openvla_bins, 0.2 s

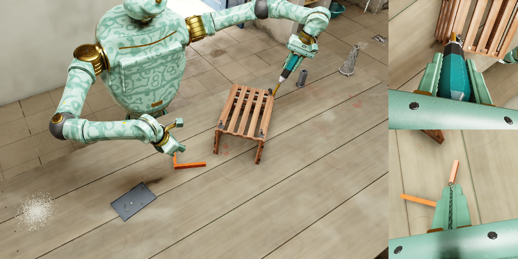R -47 68 1143, 50 34 80, 53 61 -59, 2. L 394 -258 1288, -32 72 61, -93 -37 -5, 29. Base. Camera 1038, 1 -70 -72

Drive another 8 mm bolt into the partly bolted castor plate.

128 128 128 128 128 128 0 131 128 128 126 124 131 0 128 128 128
